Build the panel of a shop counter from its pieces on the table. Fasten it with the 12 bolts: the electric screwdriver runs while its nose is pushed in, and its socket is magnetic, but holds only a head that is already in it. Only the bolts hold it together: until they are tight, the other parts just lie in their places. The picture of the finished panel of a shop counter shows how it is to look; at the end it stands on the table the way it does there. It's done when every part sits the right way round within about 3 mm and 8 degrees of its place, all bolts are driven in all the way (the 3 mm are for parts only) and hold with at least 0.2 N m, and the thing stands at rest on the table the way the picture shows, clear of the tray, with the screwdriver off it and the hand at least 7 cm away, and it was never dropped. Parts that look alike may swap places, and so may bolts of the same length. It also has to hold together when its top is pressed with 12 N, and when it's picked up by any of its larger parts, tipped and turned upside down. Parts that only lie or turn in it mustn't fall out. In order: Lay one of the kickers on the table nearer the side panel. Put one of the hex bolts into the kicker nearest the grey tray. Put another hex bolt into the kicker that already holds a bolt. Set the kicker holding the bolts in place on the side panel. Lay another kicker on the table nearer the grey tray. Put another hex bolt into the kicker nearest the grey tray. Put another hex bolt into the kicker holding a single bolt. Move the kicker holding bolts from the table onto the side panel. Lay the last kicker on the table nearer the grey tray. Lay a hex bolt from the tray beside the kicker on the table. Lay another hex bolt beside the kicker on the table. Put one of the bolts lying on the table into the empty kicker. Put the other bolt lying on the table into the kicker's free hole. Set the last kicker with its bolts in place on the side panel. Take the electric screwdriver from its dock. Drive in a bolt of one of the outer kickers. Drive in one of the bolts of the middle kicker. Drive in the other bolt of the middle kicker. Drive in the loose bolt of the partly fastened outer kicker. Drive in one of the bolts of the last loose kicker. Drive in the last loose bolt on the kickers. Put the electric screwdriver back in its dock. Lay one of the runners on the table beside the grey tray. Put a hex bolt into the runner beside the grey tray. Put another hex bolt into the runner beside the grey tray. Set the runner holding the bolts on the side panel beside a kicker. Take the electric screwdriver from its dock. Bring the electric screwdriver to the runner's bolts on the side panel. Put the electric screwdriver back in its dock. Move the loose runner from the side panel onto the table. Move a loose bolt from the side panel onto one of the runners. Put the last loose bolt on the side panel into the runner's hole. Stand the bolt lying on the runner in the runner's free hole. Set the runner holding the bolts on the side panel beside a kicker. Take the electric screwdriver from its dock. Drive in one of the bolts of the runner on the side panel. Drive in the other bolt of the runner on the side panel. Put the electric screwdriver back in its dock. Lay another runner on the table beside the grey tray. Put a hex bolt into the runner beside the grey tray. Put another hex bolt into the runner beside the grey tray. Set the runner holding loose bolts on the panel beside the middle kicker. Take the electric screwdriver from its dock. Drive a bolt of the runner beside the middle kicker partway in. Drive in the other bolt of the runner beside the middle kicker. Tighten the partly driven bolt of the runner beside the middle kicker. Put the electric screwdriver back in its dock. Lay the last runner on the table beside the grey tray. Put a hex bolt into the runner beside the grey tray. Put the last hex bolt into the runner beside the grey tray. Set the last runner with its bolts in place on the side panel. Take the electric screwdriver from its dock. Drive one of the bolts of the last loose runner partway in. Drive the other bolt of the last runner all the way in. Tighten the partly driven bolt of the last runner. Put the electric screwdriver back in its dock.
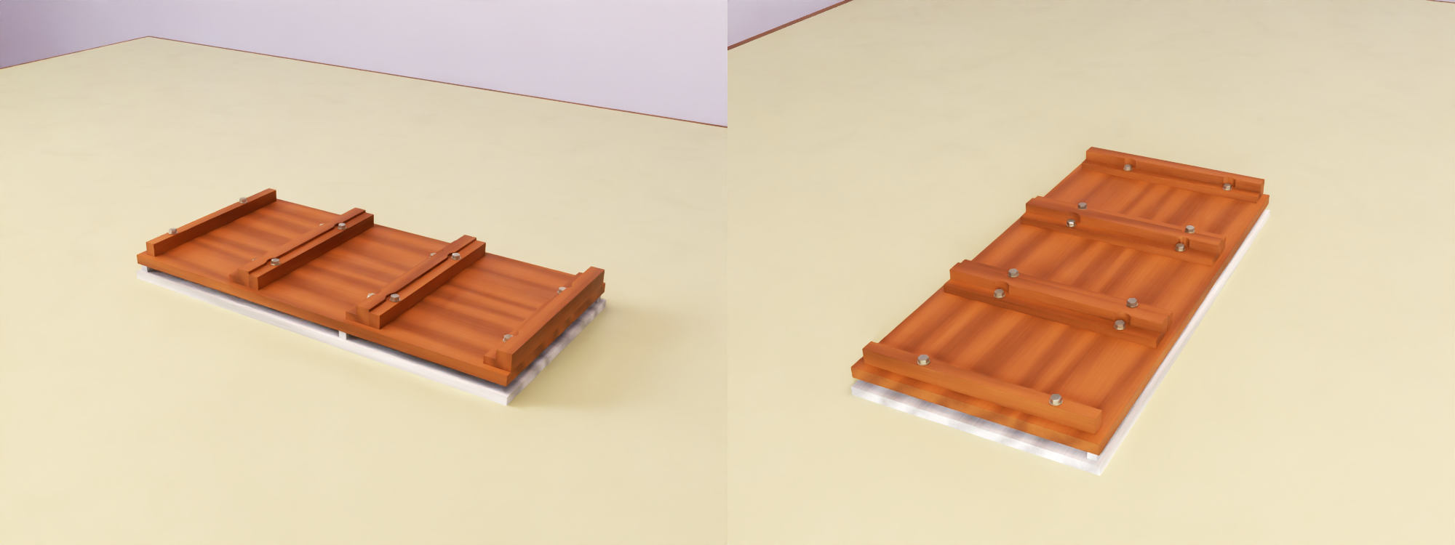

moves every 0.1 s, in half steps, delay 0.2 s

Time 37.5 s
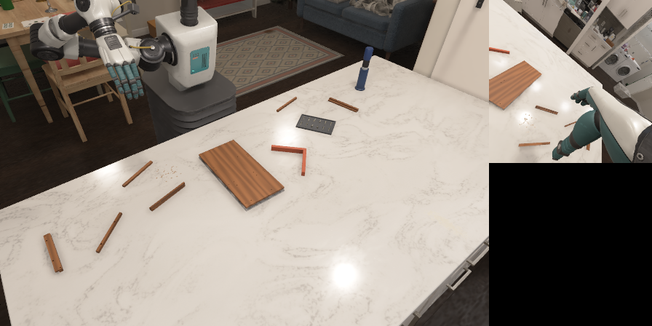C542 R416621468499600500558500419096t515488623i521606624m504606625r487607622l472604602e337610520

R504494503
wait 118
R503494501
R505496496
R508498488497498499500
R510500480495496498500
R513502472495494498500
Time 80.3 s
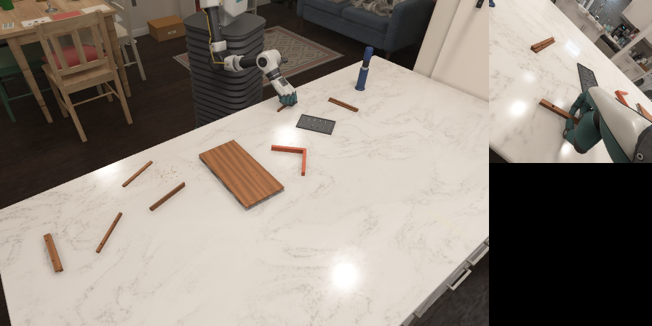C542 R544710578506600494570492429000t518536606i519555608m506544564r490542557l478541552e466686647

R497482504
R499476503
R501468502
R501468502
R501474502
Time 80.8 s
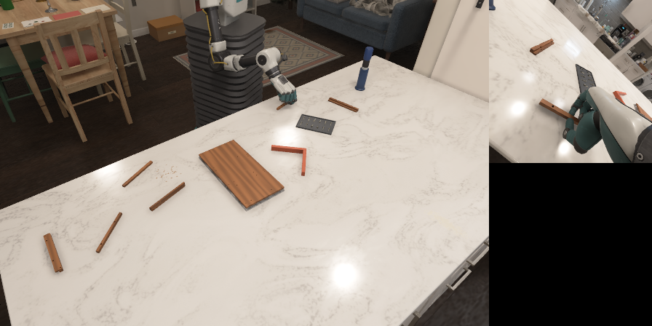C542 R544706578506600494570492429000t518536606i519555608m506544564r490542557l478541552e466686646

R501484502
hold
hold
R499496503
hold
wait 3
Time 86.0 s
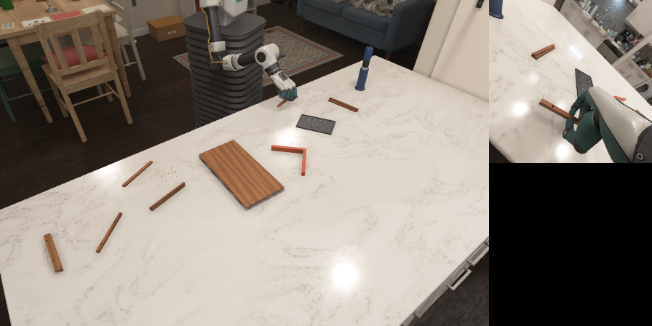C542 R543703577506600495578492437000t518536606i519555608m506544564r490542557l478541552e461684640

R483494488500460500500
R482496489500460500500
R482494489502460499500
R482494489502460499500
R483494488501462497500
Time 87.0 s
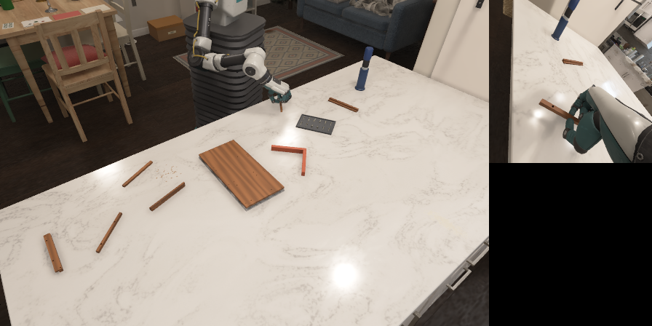C542 R535702570509600500600491498000t518536606i519555608m506544564r490542557l478541552e446669616

R482494486502462499500
R483494488499460498500
R483492488499460498500
R483492488500460500500
R483492488500462500500
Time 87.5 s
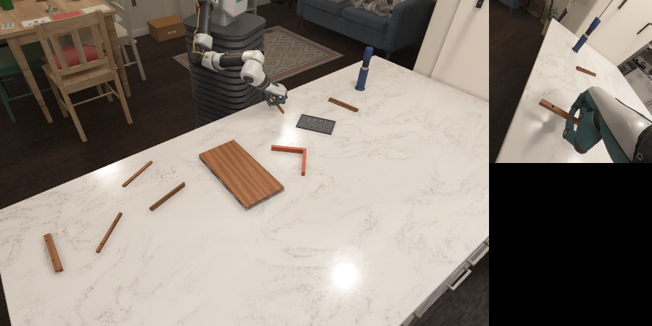C542 R531702566509600504594490532000t518536606i519555608m506544564r490542557l478541552e451663610

R482494491500460500500
R482496489500460500500
R484494490500462500500
R485494492500468500500
R489494494500474500500
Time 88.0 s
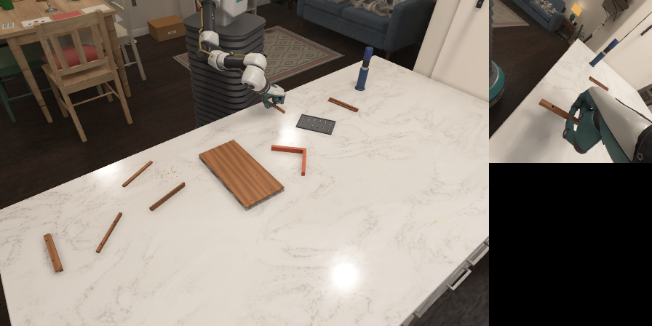C542 R526701562508599507577490564000t518536606i519555608m506544564r490542557l478541552e462658606

R489492496500482500500
R493492499500490500500
hold
hold
hold
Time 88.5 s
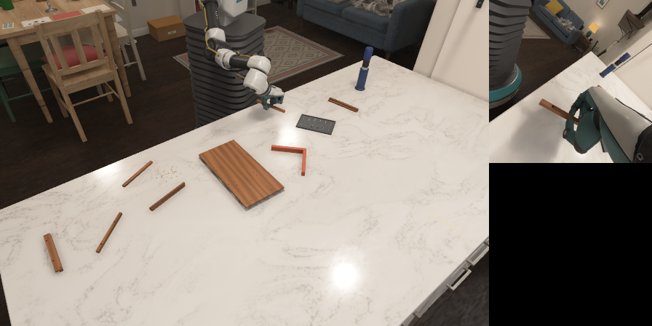C542 R524700561507599509567489573000t518536606i519555608m506544564r490542557l478541552e467655604

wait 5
B505495499
B514484498
B525472496
B532464495
R503504492501498502500 B534462495
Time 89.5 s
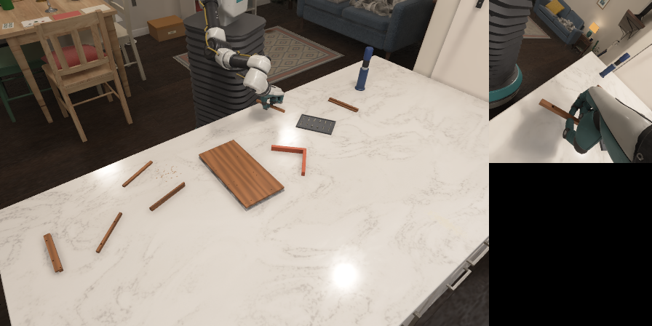C542 R524699554507599508567489573000t518536606i519555608m506544564r490542557l478541552e468655596

B532465496
B523475497
B512488498
hold
hold
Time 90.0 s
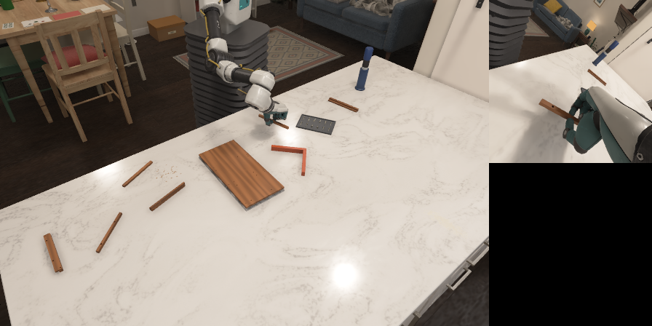C542 R526701531506599509568489573000t518536606i519555608m506544564r490542557l478541552e470655577

hold
hold
hold
hold
hold
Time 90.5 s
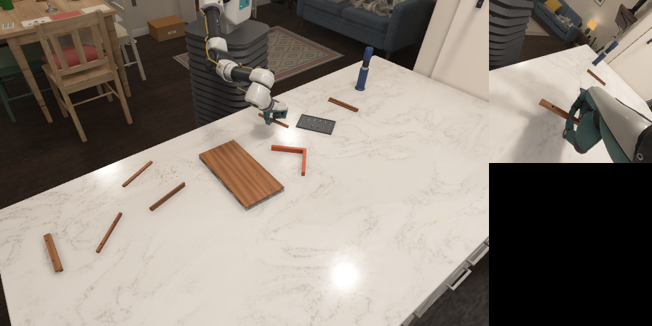C542 R526700532506599509568490573000t518536606i519555608m506544564r490542557l478541552e471655577

hold
hold
hold
hold
hold
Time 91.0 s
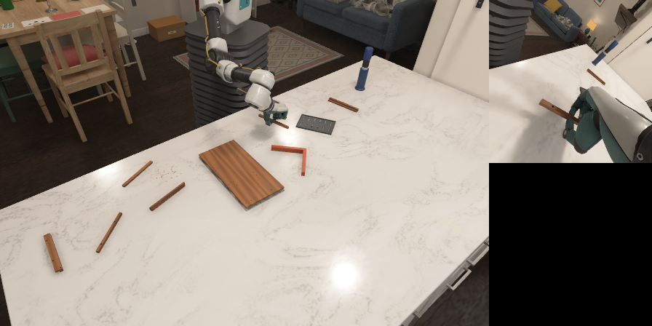C542 R526700532506599508568490573000t518536606i519555608m506544564r490542557l478541552e471655577

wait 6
R494498507
R487502510
R474506519
R459510530
R451514536
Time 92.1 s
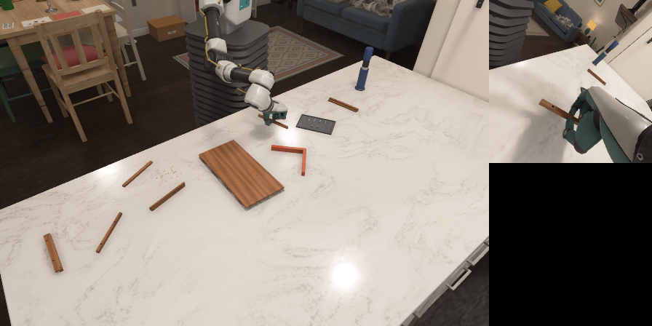C542 R524701533506599508568490573000t518536606i519555608m506544564r490542557l478541552e467656578

R452522535
R463524526
R479524516
R490518507
R497514504
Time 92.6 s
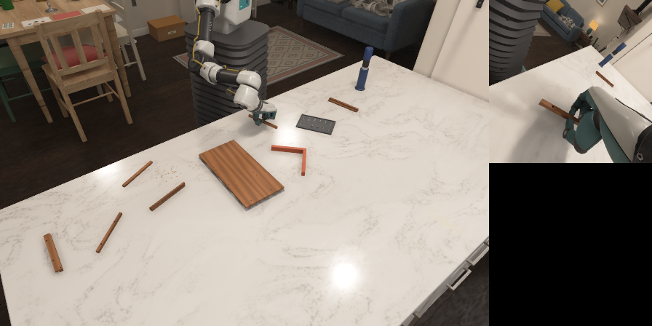C542 R514706540506599508568490573000t518536606i519555608m506544564r490542557l478541552e451659580

R499508503
R498504501
hold
hold
hold
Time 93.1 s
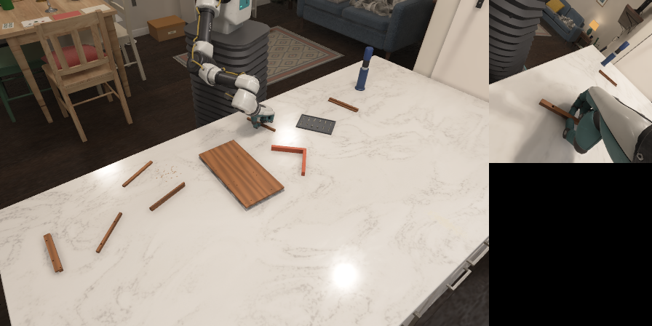C542 R514710540506599508568490573000t518536606i519555608m506544564r490542557l478541552e452660581

hold
hold
hold
Rt501502499
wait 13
Rt500502500i501495497
hold
hold
Ri501497498
Rt500501500i500499499
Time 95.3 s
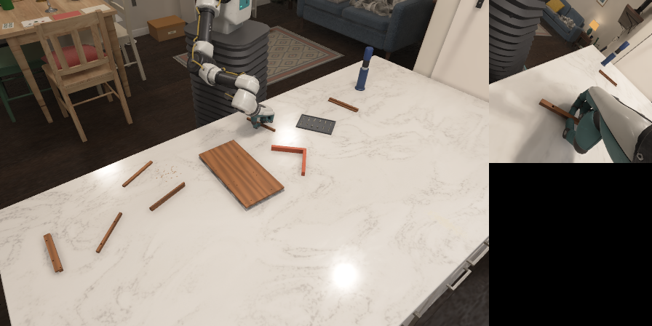C542 R513710540506599508568490573000t518536606i519555608m506544564r490542557l478541552e452660581

Rt500499500i500501500
Rt500497500i499502500
hold
Ri500501500
Rt500495501i499504500
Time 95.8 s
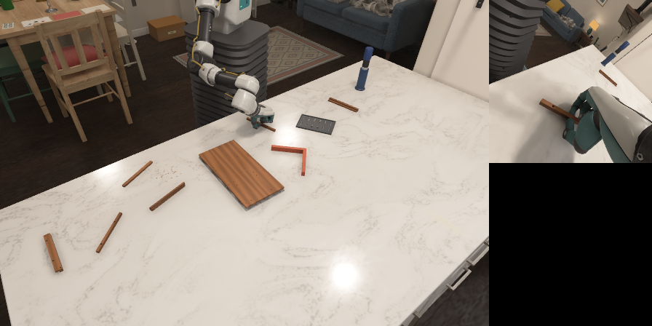C542 R513710540506599508568490573001t518535605i518557608m506544564r490542557l478541552e452660581

R499496503
R500494504t500494501
R500490504i500501500
R500486504500502500500t500496501
R504476503498504501500t500501501i500502500m500500502r500500502l500500502
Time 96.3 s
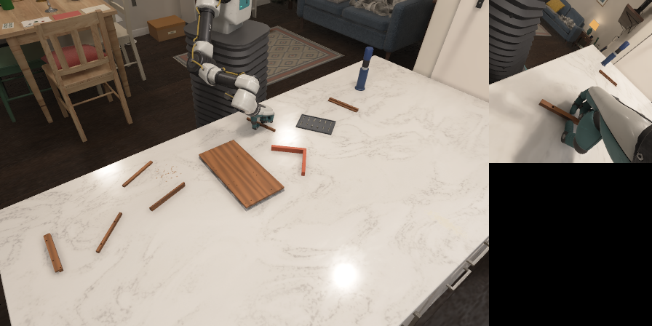C542 R513709540506599508568490573009t517529605i518561608m506544564r490542557l478541552e451660581

R512468501499508503500t500504501i500498500m500499510r500498509l501498507
R523464502499514503500
R534466502500522504500t500505500
R542472500498532505500i500499500
R548478500499538507500t501503498i501496498m500500499r500500499
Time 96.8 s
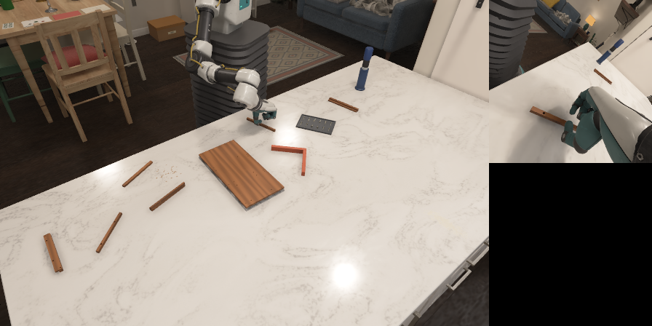C542 R517703540505600507575492566004t517532607i518559608m507543574r490540566l479539559e451659580

R553486500498540505500t501507496i502492496m500500497r500500497l500500498
R555490501498540505500t501510494i502489494
R554494503496540506500t500508497i501493497m500500497r500500497l501500497
R555496505495540504500t499496503i498507504m500500502r500500502l500500502
R554496503497540504500r500500502l500500502
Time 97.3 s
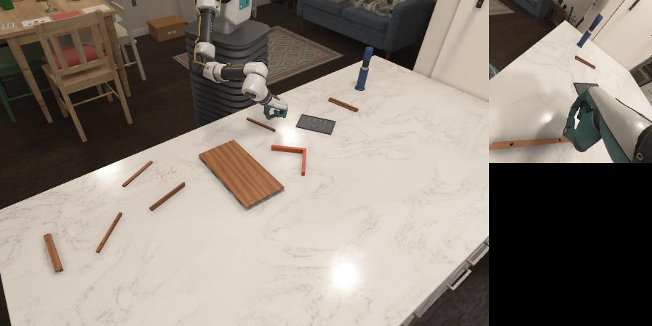C542 R530700540501600505593497538000t518540603i520551604m507543571r490540563l479539557e456663583

R554496502497540504500
R554496502497540504500m500500502r500500501l500500501
R553496504496540502500r500500501
R553496504496540502500
R551498505496538502500
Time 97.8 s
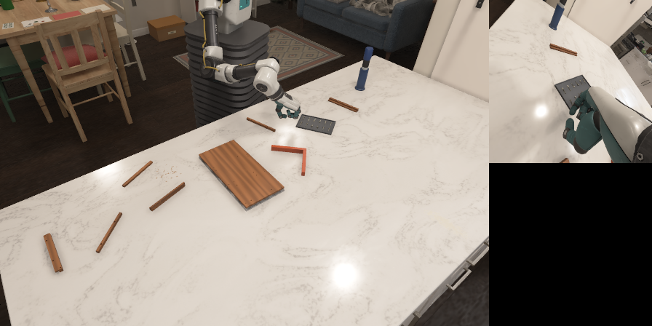C542 R545700540499600503600501500001t517535606i518559608m507543575r490540566l479539560e466670590

R550500503496540502500
R550500503496540500500
R550498503496540500500
R548500504497540499500
R543498507498536501500
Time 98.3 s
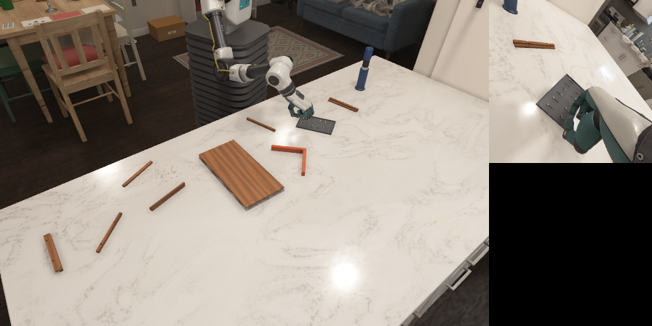C542 R556701540499600501596501470001t517535606i518559608m507543575r490540566l479539560e480674599

R536496505496530502500
R527496505496522502500
R520496504497516499500
R510496502
hold
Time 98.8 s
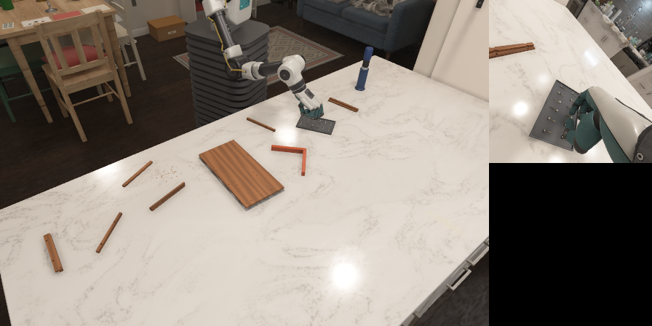C542 R564701541499600500586501449001t517535606i518559608m507543575r490540566l479539560e490675606

hold
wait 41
R500498504500496500500
R502502508500492500500
R505506511501482502500
R510508511501474502500
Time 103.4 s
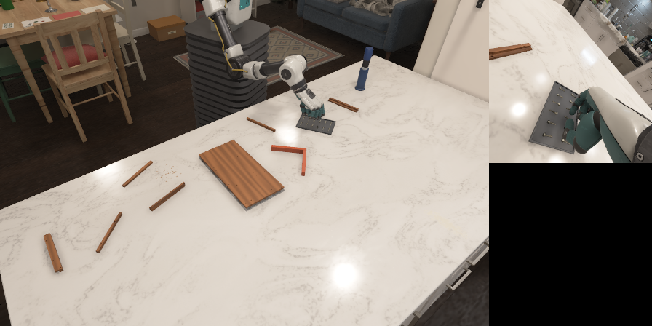C542 R565701541500600500586500449001t517535606i518559608m507543575r490540566l479539560e490675606

R513506514501466502500
R514508516500464500500
R515508517500464500500
R515510517500464500500
R513510514500468500500
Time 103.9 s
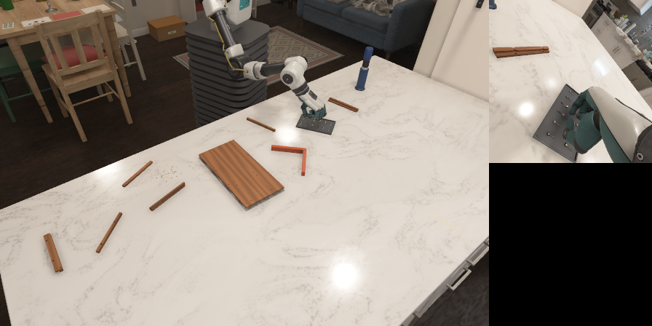C542 R568705544498600500597502474001t517535606i518559608m507543575r490540566l479539560e492673604

R510510511500476500500
R503512507500486500500
R501512506
R499508503
R499504503
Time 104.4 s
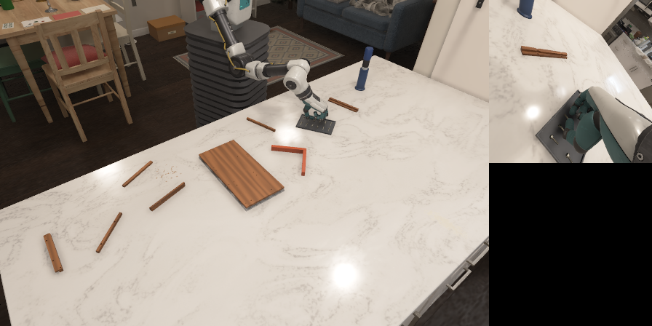C542 R570708546498600500600502492001t517535606i518559608m507543575r490540566l479539560e493671603

hold
hold
Rt500503500i500496500
Rt500505500i501495500
Ri501495500
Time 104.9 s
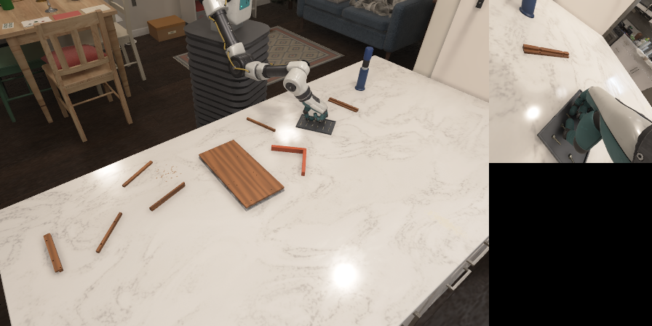C542 R570709546498600500600502492000t517535606i518558608m507543575r490540566l479539560e493671603

Ri501495499
Rt500502500i500497500
Rt500501500i499500500
Rt500501499i500498499m500500499r500500499l500500499
Rt501502498i501497498m500500497r500500497l500500497
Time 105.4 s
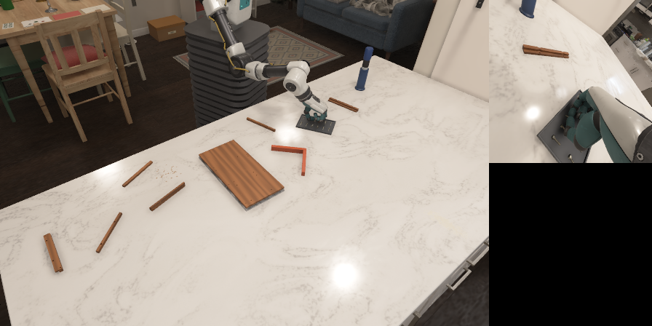C542 R570709546499600500600501492000t517540606i519553608m507543575r490540566l479539560e493671603

hold
Rm500500497r500500497l501500497
Rm500500497r500500497l501501498
Rt500503499m500500497l500501498
Rm500500497r500501498l500501498
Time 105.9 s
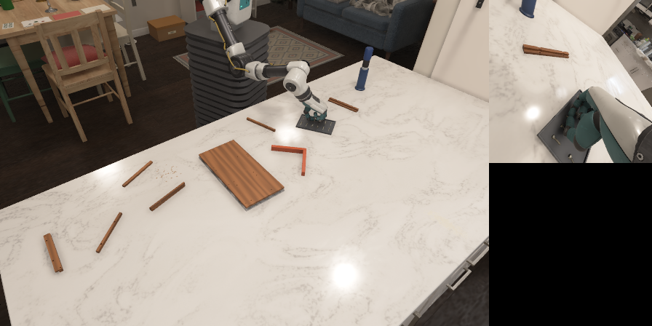C542 R570709546499600500600501492000t518539606i520552608m507543571r490540562l479539556e493671603

Rm500500497r500501498
Rm500501498
Rr500501499
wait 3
Rt500502499
Ri500498499
R496496502t500501499i500499499m500500501r500500501l500500501
R496488502499502503500t500501500m500500502r500499502
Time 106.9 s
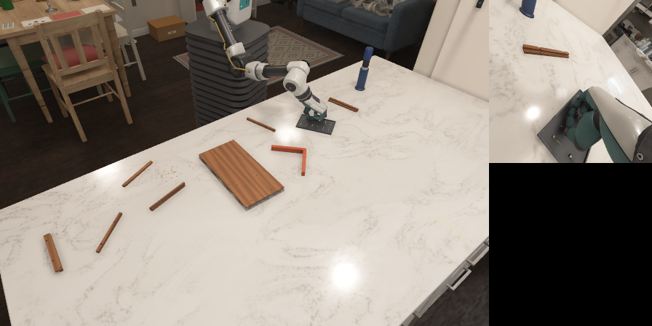C542 R570709546498600500600501492000t518539606i520552608m507544567r490542559l479540554e493671603

R494478501i500499500r500499502l500499502
R484472499495506503500m500499502r500499502
R465472496491510504500m500499502r500500502l500499502
R441476492486518509500m500500502
R423478485483524510500
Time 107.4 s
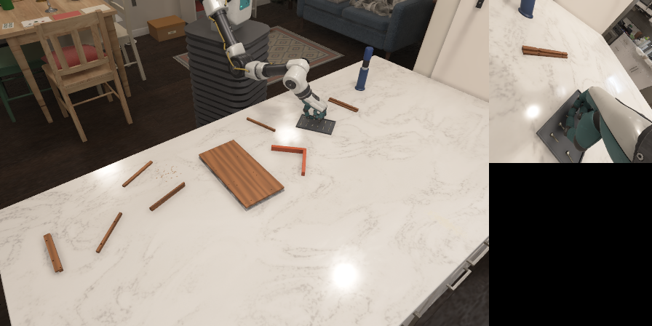C542 R568706545497600498599503489000t518539606i519552608m507544569r490541562l479540556e491673603

R410484482479528512500t500500499m499500502r500500501
R406486482477530513500
R405486485475530514500l501500501
R402486484475530514500t500501500
R402490484477530513500
